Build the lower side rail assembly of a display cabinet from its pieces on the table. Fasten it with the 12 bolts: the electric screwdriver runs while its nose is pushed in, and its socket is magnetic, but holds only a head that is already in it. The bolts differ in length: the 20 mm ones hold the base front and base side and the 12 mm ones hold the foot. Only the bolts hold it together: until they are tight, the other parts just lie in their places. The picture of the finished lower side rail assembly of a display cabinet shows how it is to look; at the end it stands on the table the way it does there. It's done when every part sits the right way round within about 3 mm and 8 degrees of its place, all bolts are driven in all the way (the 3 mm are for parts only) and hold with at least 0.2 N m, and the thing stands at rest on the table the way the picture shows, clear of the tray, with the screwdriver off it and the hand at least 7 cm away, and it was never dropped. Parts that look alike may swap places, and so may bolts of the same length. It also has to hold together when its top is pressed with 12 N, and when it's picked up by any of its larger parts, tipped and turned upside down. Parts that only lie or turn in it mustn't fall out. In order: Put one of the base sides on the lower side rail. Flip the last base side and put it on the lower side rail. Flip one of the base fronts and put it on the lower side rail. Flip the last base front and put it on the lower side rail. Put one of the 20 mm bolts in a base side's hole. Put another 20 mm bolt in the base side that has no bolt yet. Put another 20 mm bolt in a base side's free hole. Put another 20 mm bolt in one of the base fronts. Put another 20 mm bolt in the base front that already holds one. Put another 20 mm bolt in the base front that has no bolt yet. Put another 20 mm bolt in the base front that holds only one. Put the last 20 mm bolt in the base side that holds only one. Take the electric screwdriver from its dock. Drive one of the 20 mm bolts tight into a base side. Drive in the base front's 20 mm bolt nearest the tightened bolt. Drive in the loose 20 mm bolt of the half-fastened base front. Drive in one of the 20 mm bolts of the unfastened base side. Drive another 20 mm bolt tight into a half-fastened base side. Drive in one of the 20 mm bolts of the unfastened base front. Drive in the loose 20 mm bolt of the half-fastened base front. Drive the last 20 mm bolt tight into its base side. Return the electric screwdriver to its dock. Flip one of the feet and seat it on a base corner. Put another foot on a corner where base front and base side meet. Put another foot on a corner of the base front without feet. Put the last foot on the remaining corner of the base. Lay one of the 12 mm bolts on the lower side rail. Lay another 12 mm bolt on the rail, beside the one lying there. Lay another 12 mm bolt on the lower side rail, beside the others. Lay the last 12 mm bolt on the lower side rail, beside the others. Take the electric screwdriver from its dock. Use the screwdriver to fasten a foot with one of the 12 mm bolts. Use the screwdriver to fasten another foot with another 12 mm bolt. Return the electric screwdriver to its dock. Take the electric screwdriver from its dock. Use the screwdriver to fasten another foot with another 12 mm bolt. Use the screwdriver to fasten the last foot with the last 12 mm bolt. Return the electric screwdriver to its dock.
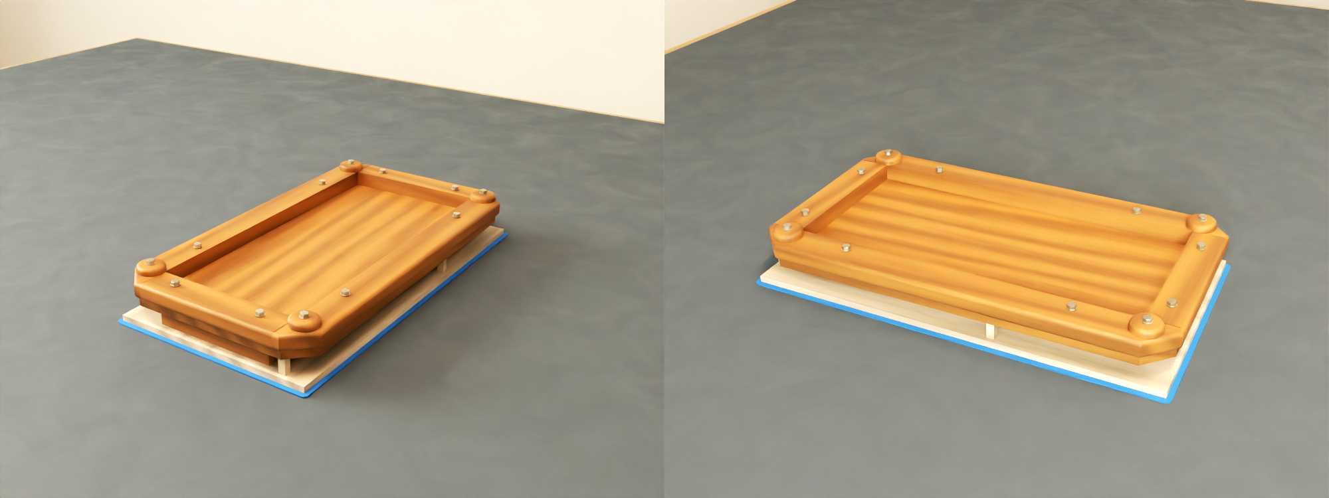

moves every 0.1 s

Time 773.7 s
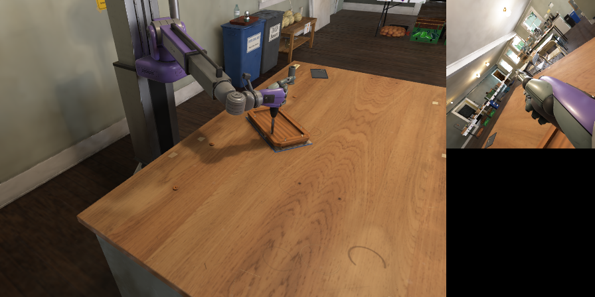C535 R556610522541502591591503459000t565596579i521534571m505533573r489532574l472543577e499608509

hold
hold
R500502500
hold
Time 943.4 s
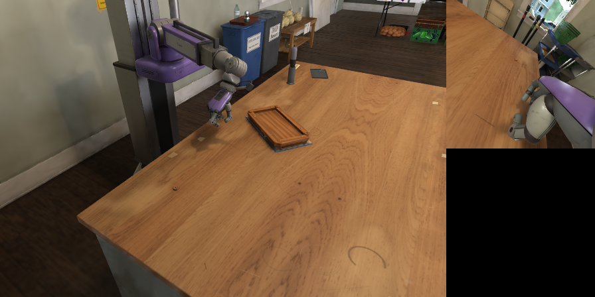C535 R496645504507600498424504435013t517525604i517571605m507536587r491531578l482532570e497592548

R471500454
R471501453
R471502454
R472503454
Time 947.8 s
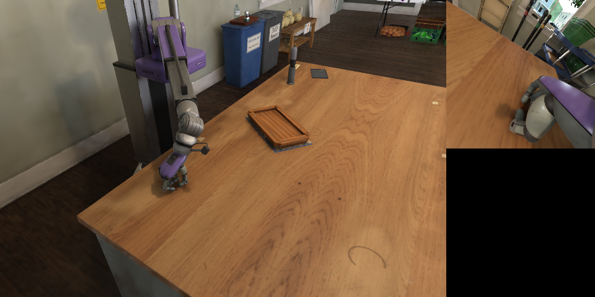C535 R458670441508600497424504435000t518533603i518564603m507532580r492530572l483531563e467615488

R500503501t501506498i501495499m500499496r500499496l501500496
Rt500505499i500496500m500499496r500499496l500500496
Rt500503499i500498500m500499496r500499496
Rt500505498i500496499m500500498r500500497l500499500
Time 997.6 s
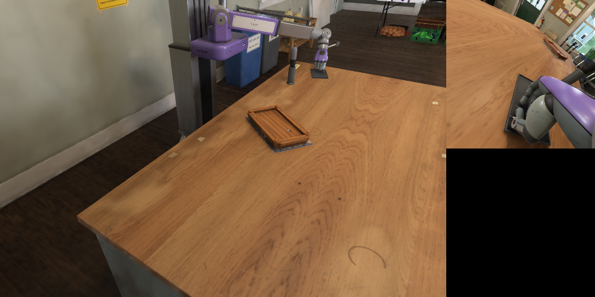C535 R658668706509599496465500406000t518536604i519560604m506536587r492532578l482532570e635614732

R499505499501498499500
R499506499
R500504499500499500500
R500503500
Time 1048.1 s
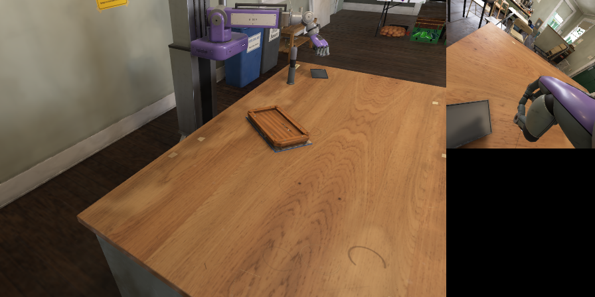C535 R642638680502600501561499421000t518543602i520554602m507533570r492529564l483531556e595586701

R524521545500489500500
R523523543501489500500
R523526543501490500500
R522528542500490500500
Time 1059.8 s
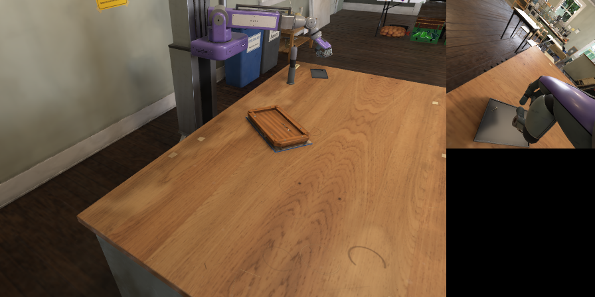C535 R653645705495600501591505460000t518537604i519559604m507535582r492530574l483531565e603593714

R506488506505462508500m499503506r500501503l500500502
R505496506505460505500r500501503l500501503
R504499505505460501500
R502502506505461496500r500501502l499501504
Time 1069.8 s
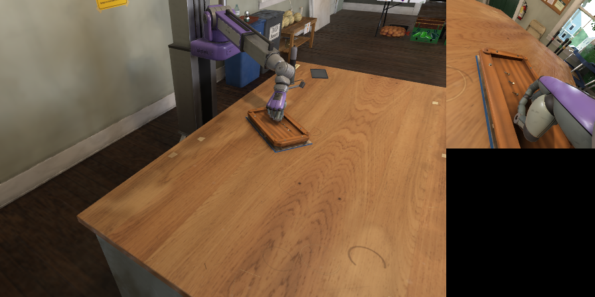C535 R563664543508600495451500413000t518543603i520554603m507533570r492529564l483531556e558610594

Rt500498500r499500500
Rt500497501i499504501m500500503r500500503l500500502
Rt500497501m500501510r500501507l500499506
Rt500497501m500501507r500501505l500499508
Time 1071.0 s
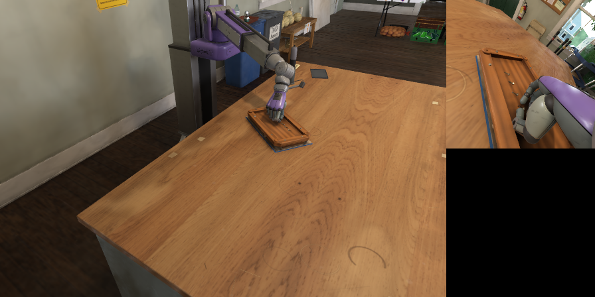C535 R563664542508600495452500413000t517535604i519561604m506536587r492531578l482532570e558610593

R500491501
R500489501
R499488501
R499491500
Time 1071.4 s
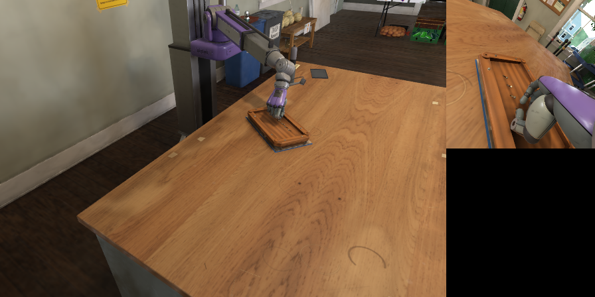C535 R563660543508600495452500413000t517534604i519561605m506536587r492531578l482532570e558606594

Rt500501500
hold
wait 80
Rt500499500
R500494501t500496500i499504500
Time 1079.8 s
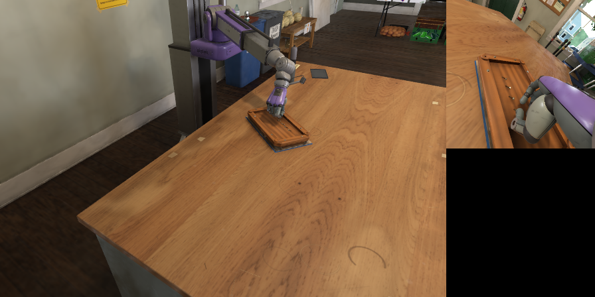C535 R563659542508600495451500413000t517534604i519561605m506536587r492531578l482532570e558606593

R500486501499500499500t500493501i498507500
R499478501498500499500t500491501i499508500
R499472501497500498500
R499473501496500498500t500497499
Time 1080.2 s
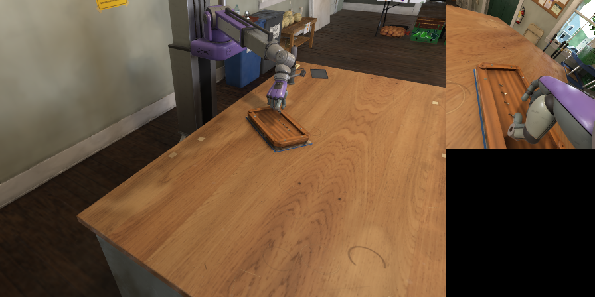C535 R563649542510599492451498413013t518525605i518570605m506536587r492531578l482532570e557599595

R499478501496500498500
R499486501
hold
hold
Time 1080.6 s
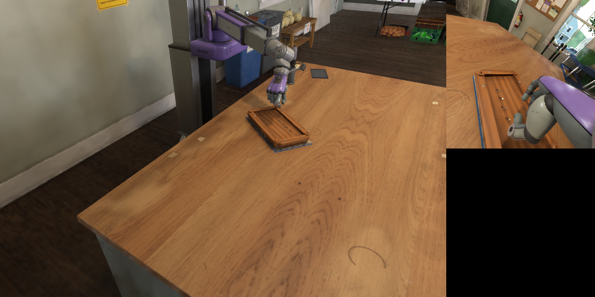C535 R563645543512599489451496413013t518525604i518570605m506536587r492531578l482532570e556595597

hold
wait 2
B500498500
B500492500
B500483500
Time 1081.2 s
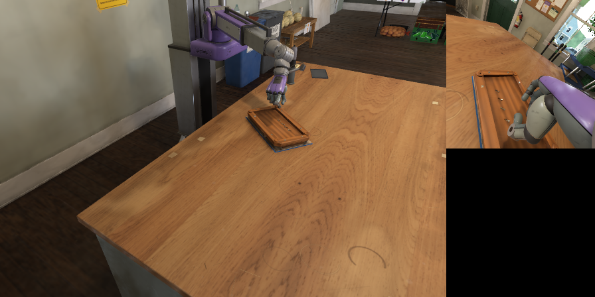C535 R562645541511599489451496413013t518525604i518570605m506536587r492531578l482532570e555595596

B500475501
B501467501
B501460501
B500454500
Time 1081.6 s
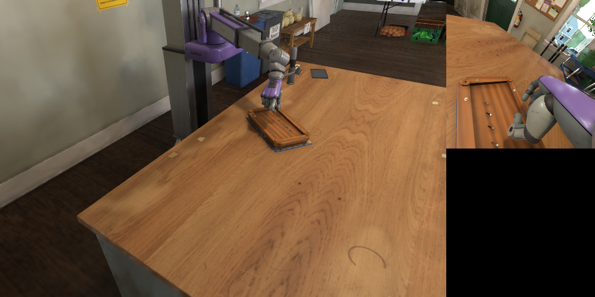C535 R554645529512599489452496413013t518525604i518570605m506536587r492531578l482532570e548595585

B500448500
B501441501
B501436501
B501432501
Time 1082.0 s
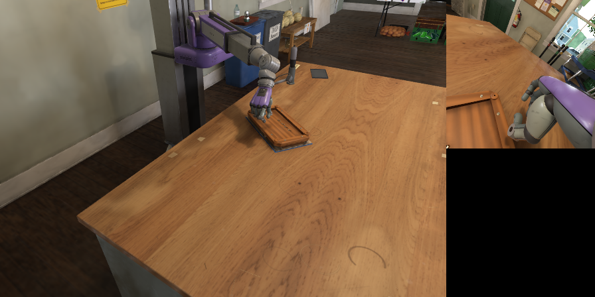C535 R542645512512599489452496412013t518525604i518570605m506536587r492531578l482532570e535595566

B501429501
B501427501
B500426501
B500424502
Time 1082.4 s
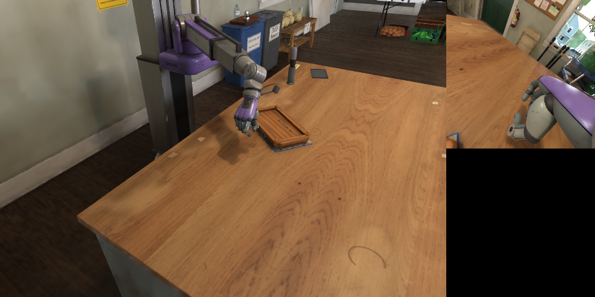C535 R524645484512599489452496412013t518525604i518570605m506536587r492531578l482532570e519595541

B501425502
B501426501
B501429501
B501432501
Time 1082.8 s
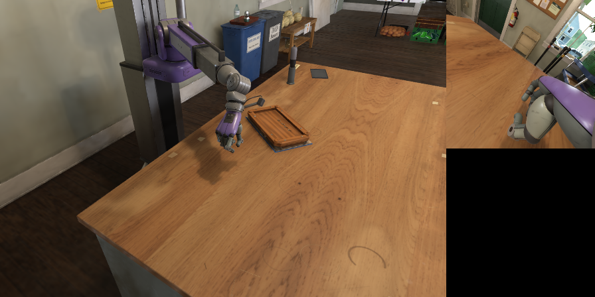C535 R507645459512599489452496412013t518525604i518570605m506536587r492531578l482532570e502595516

B501436501
B500441501
B500446501
B501452501
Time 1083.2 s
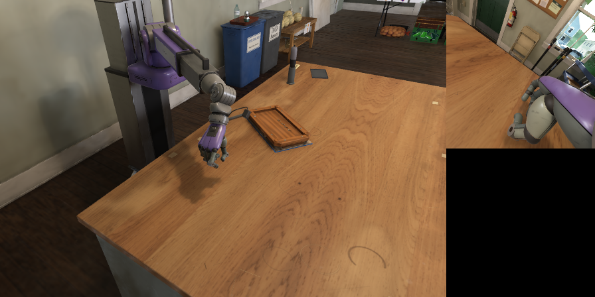C535 R495645439512599489453496412013t518525604i518570605m506536587r492531578l482532570e489595496

B501459500
B500467500
B500474500
B500482501
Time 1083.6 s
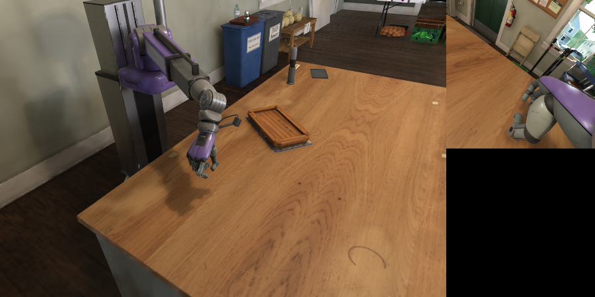C535 R487645428512599490453496412013t518525604i518570605m506536587r492531578l482532570e481595483

B500490500
hold
hold
hold
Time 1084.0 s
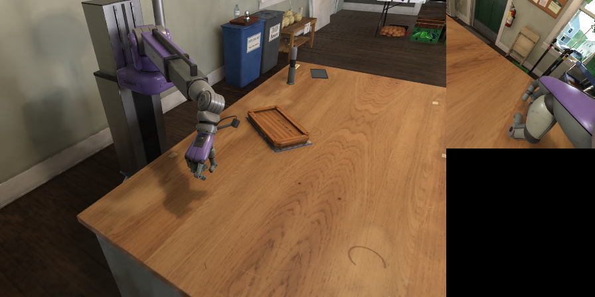C535 R487645427512599489453496412013t518525604i518570605m506536587r492531578l482532570e479595481

hold
hold
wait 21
R502499503
R509497511500498500500
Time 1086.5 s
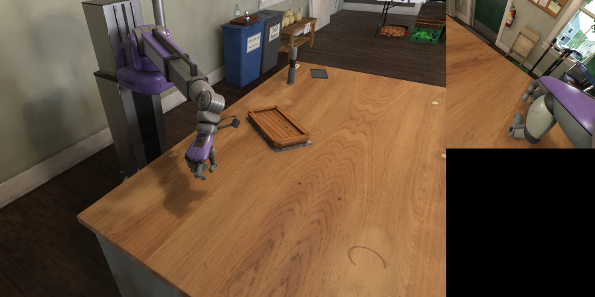C535 R487645428512599489453496412013t518525604i518570605m506536587r492531578l482532570e479595481

R518494521500495499500
R528492530500493498500
R534492536501491497500
R536492538502490495500
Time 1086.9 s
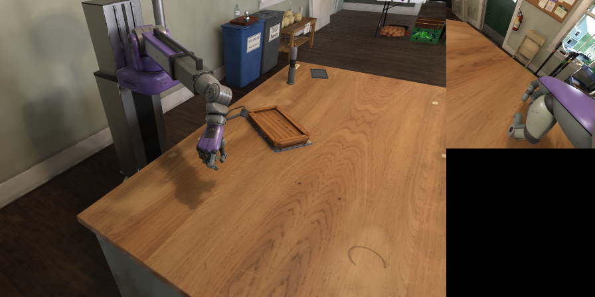C535 R497642439515598491461497408013t518525604i518570605m506536587r492531578l482532570e484593492

R536492538504488492500
R535492537506487490500
R535492537507487489500
R535492538506486489500
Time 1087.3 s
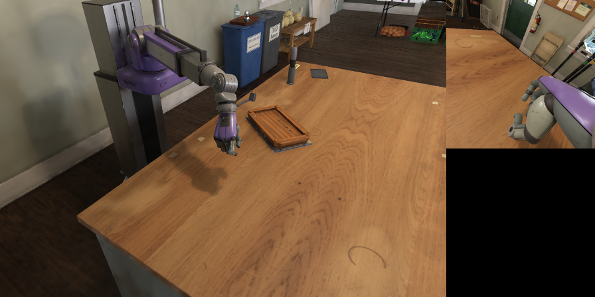C535 R512639454527596501477507403013t518525604i518570605m506536587r492531578l482532570e487589502

R536492539506486489500
R535493539506486489500
R535494539506486489500
R534494540506487489500
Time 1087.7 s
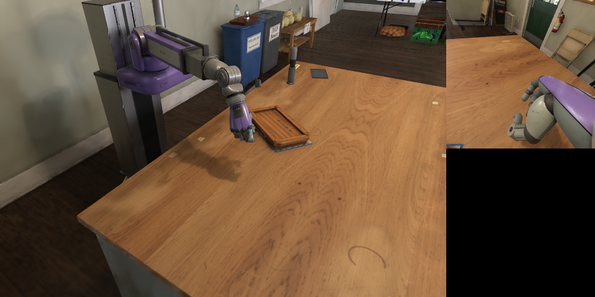C535 R528637471539591514498516401013t518525604i518570605m506536587r492531578l482532570e490588511

R533493540505487489500
R532493540505487490500
R531493540505487490500
R531493542505487490500
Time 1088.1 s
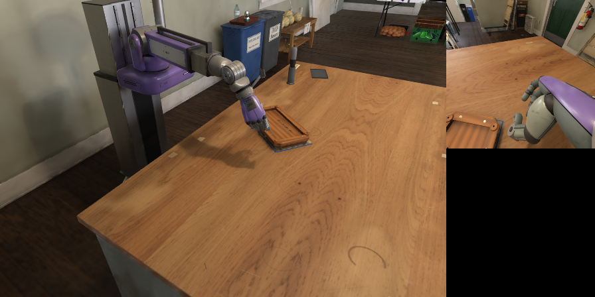C535 R540635486546585526515521403013t517525604i518570605m506536587r492531578l482532570e493587519

R530494543505487490500
R530494543505488490500
R529494543505488490500
R528494544505488490500
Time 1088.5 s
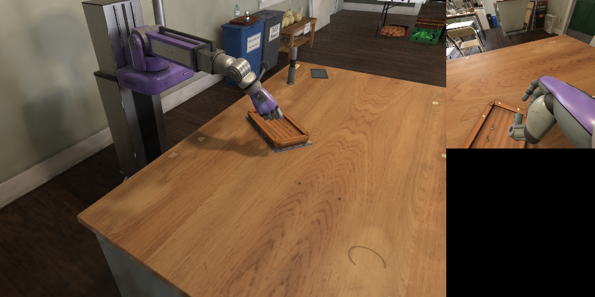C535 R554632506551576541537523410013t517525604i518570605m506536587r492531578l482532570e497589527

R527495545505488490500
R527495546505488490500
R526495546505489490500
R525494547505489491500
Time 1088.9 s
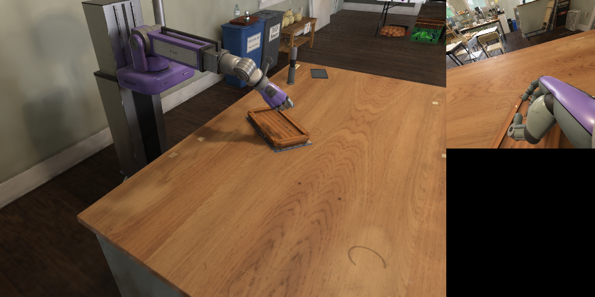C535 R565630525553566553554523419013t517525604i518570605m506536587r492531578l482532570e502591536

R524494547505489491500
R523494547505489491500
R522494547506490491500
R521494547506491491500
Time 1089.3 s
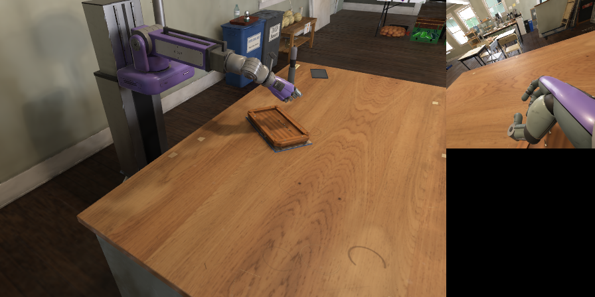C535 R575627545552556565567521429013t517525604i518570605m506536587r492531578l482532570e507594545

R520494549506491491500
R519494549506490491500
R518494550506490491500
R517495550506491491500
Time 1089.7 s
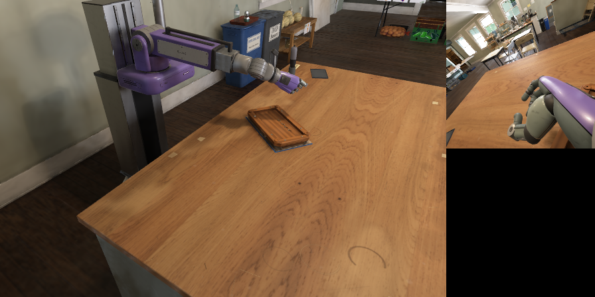C535 R583625566548545575578517440013t517525604i518570605m506536587r492531578l482532570e513598555

R517495550506492491500
R516494550506492491500
R515493551507493492500
R513494551507493492500
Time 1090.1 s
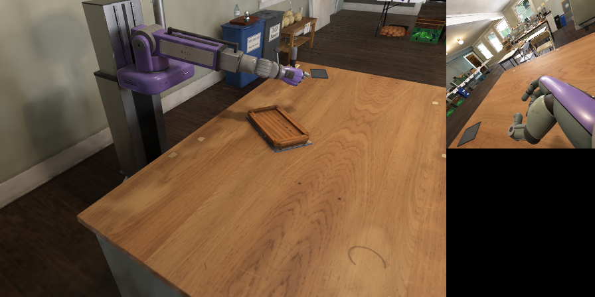C535 R590622587544533584586512450013t517525604i518570605m506536587r492531578l482532570e520602567

R513494551507493492500
R513494552508494492500
R513493552508494493500
R512493552508495493500
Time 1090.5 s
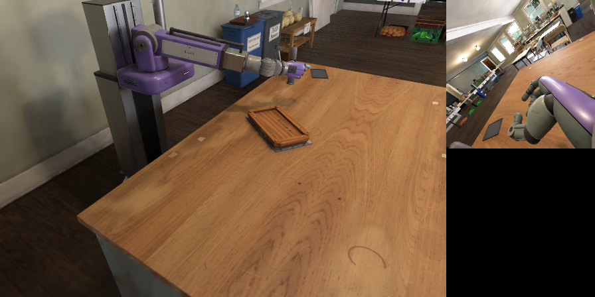C535 R595620606540521589590508458013t517525604i518570605m506536587r492531578l482532570e526606580

R511493552508495493500
R510494552507495493500
R510493552507495494500
R510492552506495495500
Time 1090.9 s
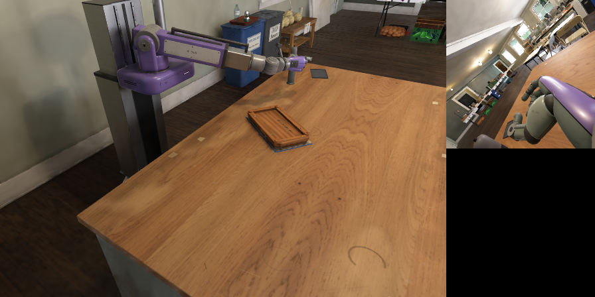C535 R599617628534509593594503465013t517525604i518570605m506536587r492531578l482532570e532611595

R509492551504494496500
R509492546502494497500
R507495538501494498500
R504503524
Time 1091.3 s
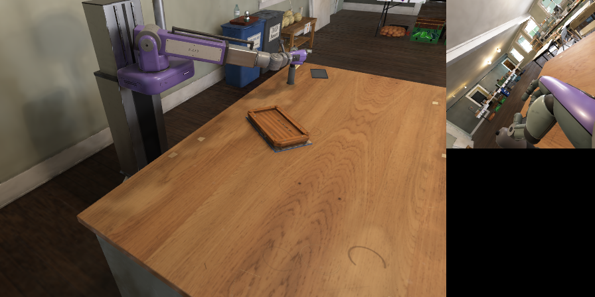C535 R603614650526503597597500474013t517525604i518570605m506536587r492531578l482532570e539611608

R501509511
R500507503
R499502500500499500500
hold
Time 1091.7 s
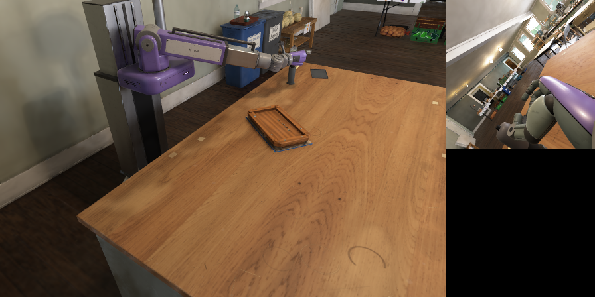C535 R604617653525503597597500475013t517525604i518570605m506536587r492531578l482532570e540614610

hold
R499499499
Rt502501501i500501501
Rt520511504i500505502m499504506r499502503l500501501
Rt540528500i501509503m498519516r498510513l498504507
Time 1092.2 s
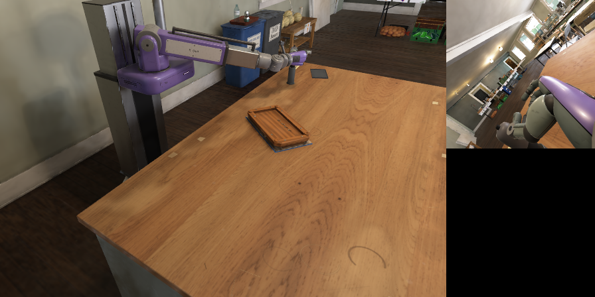C535 R604617653524503597597500476013t519526604i518571605m506536587r492531578l482532570e540614610

Rt546545488i503512503m498536525r496528526l493514517
Rt530554475i505513503m499546522r496547528l488529522
Rt508546474i504510502m500536512r497543518l485535518
Rt500525483m501521504r499526506l491528509
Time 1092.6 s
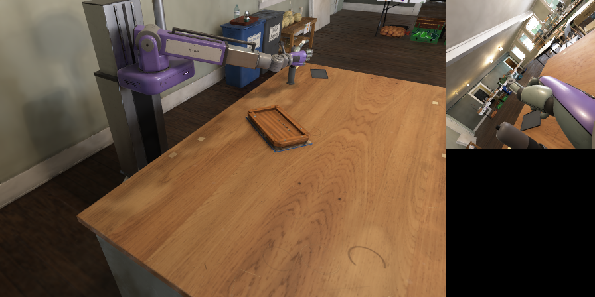C535 R604617653524503597597500476000t571583587i522587610m504583615r487575610l469559594e540614610

Rt496511492i501502500m501510501r500512501l498514503
Rt496505497l499507500
Rt497503500l499504500
hold
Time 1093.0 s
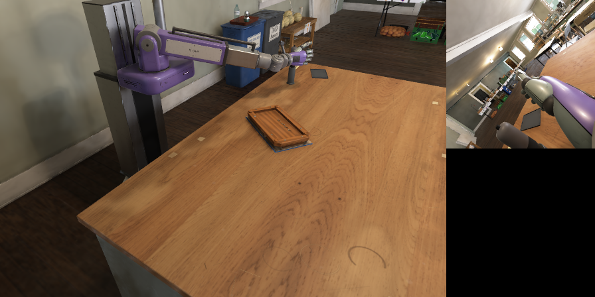C535 R604617653524503597597500476000t566595579i523588610m505592616r487586611l467575596e540614610

Rl500501500
Rt499500500
hold
R499499500
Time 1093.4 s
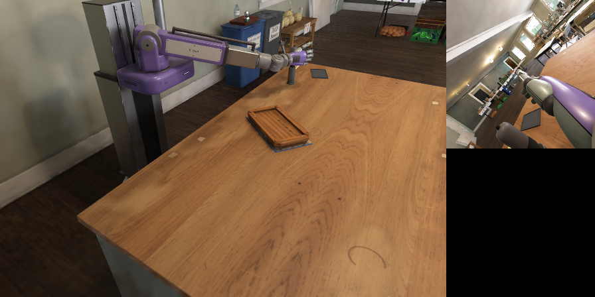C535 R604617653524503597597500476000t564596580i523588610m505593616r487586611l467576596e540614610

R498500508
R497502518
R495503526
R495503528
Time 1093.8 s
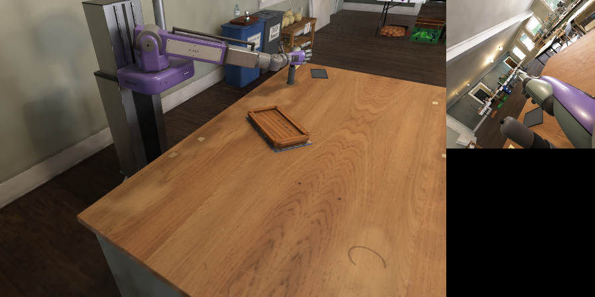C535 R603618658524503597597500476000t565596579i523588610m505593616r487586611l467576596e540615615

R495502527
R497501524
R498501522
R499500520
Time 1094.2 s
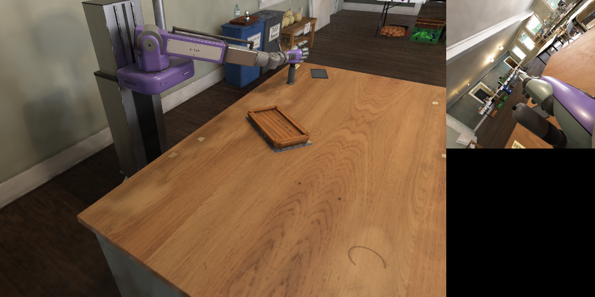C535 R602620670524503597597500476000t565596579i523588610m505593616r487586611l467576596e539616624

R499499517
R498498515
R497499513
R496499512
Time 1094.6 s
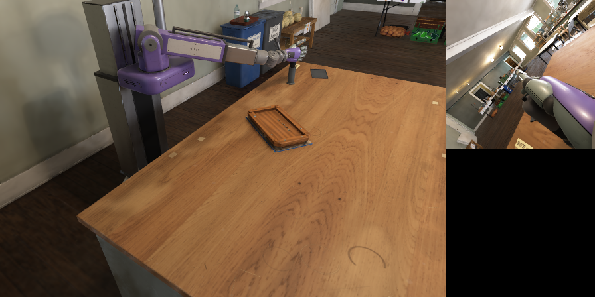C535 R602620677524503597597500476000t565596579i523588610m505593616r487586611l467576596e539616629

R497499508
hold
hold
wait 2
Ri500495499m500494499r500494499l501496499
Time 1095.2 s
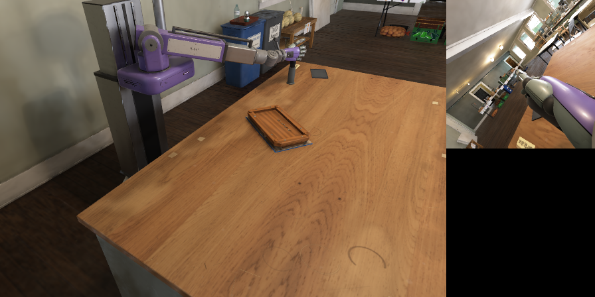C535 R601620679524503597597500476000t565596579i523588610m505592616r487586611l467576596e538616631

Ri499485497m500483496r501484497l502487497
Ri499485497r501484497l502487497
Ri499485496m500484495r501485495l502487496
Ri500486494m500485494r501486494l502488495
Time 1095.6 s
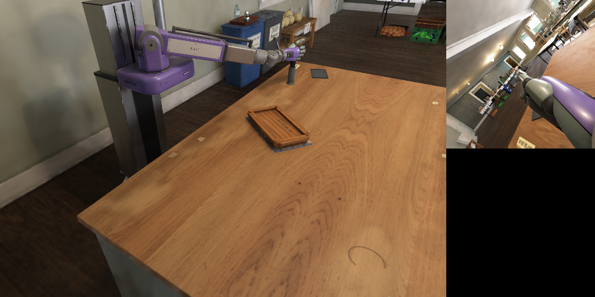C535 R601620679524503597597500476000t565596579i522570606m505573611r488567606l470561592e538616631

Ri500487494m500485493r501487493l502489494
Ri500488493m500487492r500487492l501490493
Ri499489492m500488491r500489491l500502501
Ri499489491m500488489r500488490
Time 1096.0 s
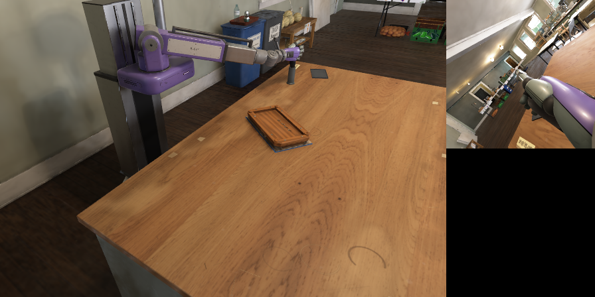C535 R601620679524503597597500476000t565596579i522554596m505555601r488551596l471553588e538616631

Ri500488489m500487488r501488488
Ri500488488m500487486r501488487
Ri500491489m500490488r500491489l500499499
Rt499500500i500500499m500500499r500501500
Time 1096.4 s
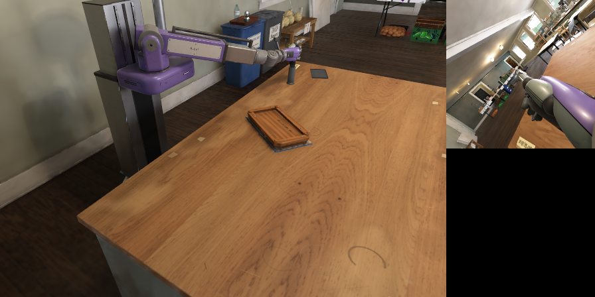C535 R601620679524503597597500476000t565596579i522541583m505540585r489538583l471556590e538616631

Ri500500499m500500499r500500499l500498499
Ri500500498m500500498l500498499
Rt498501500i500499497m500499497l500497498
Rt497502500i500499497m500499496r500499497l500497498
Ri500499497m500499497l500497498
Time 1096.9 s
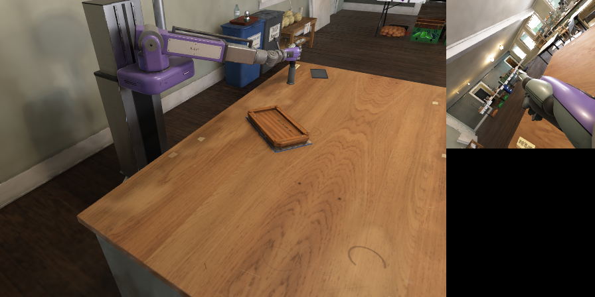C535 R601620679524503597597500476000t562597579i522541581m505541583r489539583l471552587e538616631

Rt498501500i500499496m500498495r500498496
Rt501499500i500499496m500499495l500498499
Rt503498500i500499496m500499495r500498496l500498499
Ri500499496m500499495
